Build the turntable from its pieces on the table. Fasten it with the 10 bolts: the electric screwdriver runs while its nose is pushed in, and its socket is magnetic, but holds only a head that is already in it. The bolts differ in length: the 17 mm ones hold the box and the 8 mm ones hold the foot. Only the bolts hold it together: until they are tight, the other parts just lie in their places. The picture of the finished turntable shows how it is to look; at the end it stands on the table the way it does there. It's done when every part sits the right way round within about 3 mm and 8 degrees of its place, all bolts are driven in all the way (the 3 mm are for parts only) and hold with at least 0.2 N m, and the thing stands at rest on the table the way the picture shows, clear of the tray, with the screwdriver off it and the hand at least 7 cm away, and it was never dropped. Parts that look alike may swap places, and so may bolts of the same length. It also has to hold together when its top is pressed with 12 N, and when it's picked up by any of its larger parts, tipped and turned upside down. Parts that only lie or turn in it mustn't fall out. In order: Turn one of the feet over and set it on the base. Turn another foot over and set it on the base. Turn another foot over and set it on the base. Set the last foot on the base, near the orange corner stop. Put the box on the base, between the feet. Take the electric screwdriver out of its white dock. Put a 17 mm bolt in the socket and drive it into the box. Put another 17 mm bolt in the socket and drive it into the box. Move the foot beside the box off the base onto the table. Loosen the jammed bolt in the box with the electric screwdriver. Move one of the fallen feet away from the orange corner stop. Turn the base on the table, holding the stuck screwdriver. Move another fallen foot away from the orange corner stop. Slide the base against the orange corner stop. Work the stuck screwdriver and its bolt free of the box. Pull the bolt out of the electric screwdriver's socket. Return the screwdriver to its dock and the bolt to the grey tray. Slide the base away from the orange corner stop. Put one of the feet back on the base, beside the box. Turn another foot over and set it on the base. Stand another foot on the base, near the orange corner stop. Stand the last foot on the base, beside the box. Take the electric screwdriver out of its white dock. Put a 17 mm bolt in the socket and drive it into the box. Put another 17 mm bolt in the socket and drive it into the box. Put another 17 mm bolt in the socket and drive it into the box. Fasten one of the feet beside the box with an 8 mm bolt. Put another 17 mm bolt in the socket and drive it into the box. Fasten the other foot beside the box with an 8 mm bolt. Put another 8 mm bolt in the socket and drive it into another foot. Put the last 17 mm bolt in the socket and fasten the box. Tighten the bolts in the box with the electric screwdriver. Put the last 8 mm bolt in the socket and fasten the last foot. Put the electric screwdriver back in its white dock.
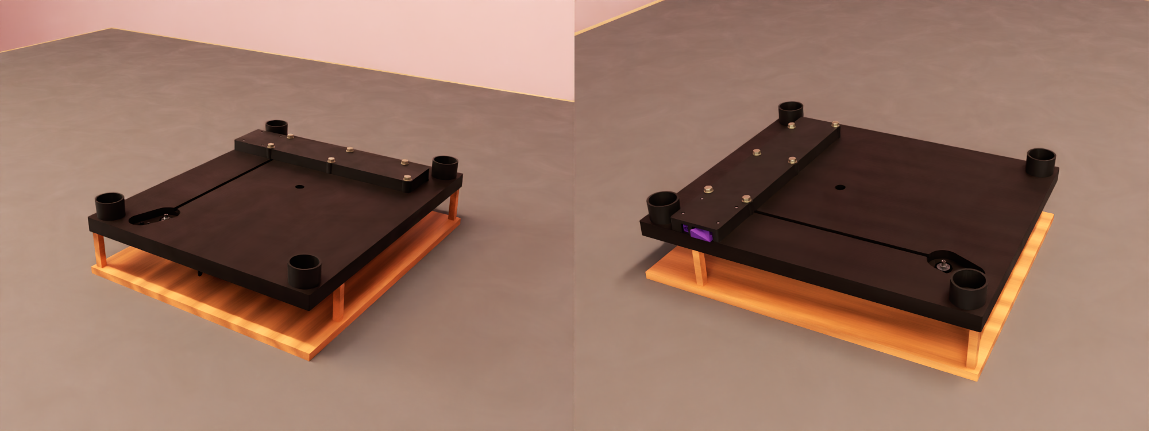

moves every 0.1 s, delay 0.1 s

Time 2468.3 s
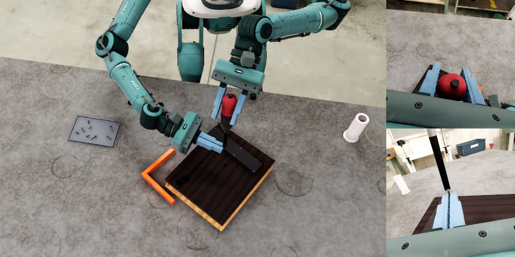C557 R522734385589512457457499410001e437728472 L519687373467560427409501542035e593678459

L499497501
L499496501
L498496500
L498495500
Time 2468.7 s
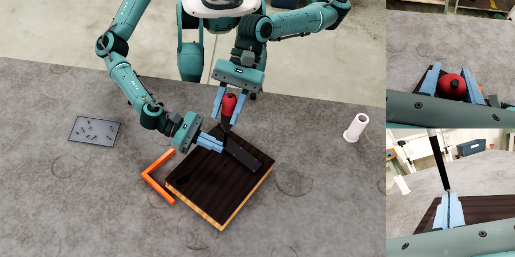C557 R522734385589512457457499410002e437728472 L519687373467560427409501542034e592678459

hold
hold
hold
hold
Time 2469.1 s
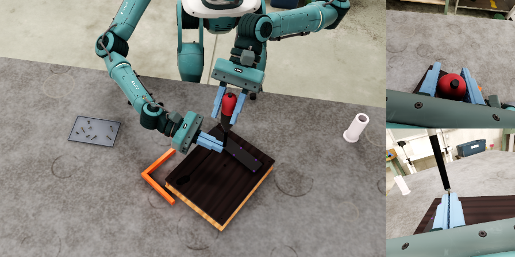C557 R522734385589512457457499410002e437728472 L519686373467560427409501542034e592677459

hold
L499498500
L499497501
hold
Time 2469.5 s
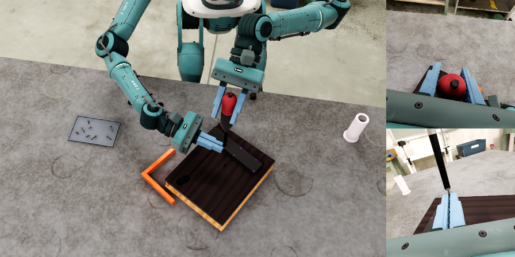C557 R522734385589512457457499410002e437728472 L519686373467560427409501542034e592677459

hold
hold
hold
hold
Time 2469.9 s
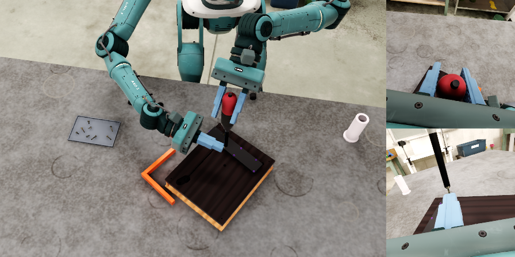C557 R522734385590512457457499410000e437728472 L519686373466559427409501542035e592677459

hold
hold
hold
hold
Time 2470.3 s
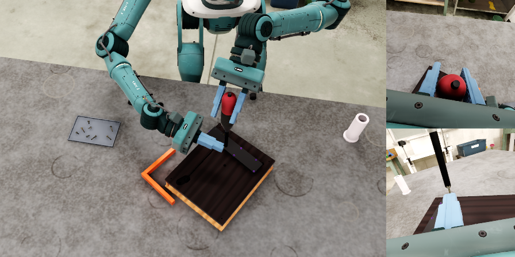C557 R522734385590512457457499410000e437728472 L519686373466559427409500542035e592678459

hold
hold
hold
hold
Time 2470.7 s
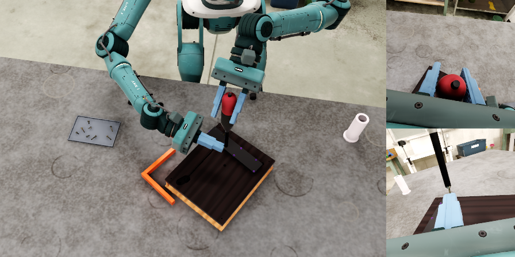C557 R522734385590512457457499410000e437728472 L518686373466559427409500542035e592678459

hold
hold
hold
hold
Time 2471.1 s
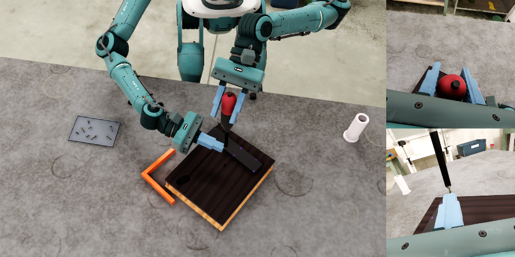C557 R522734385590512457457499410000e437728472 L518685373466559427409500542035e592678459

hold
hold
hold
hold
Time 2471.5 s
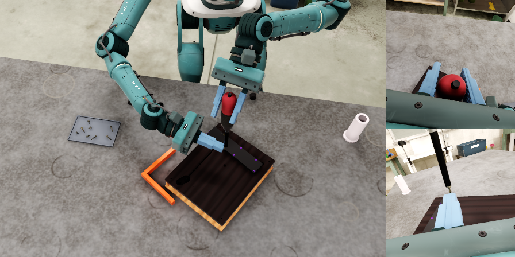C557 R522734385590512457457499410000e437728472 L518685373466559427409500542035e592678459

hold
hold
hold
hold
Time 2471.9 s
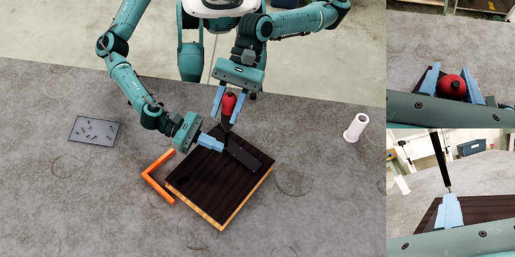C557 R522734385590512457457499410000e437728472 L518686373466559427409499542035e593678459

hold
hold
hold
hold
hold
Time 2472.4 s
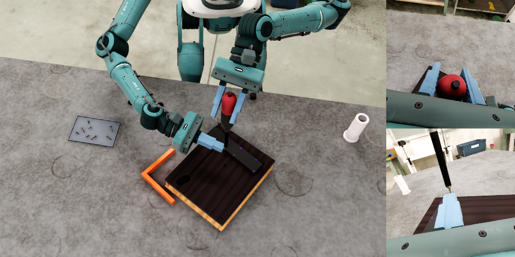C557 R522734385590512457457499410000e437728472 L518685373466559427409499542035e592678459

hold
hold
hold
hold
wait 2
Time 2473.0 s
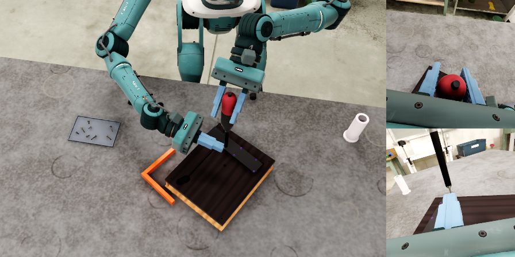C557 R522734385590512457457499410000e437728472 L518685373466559427409499542035e592678459

hold
hold
hold
hold
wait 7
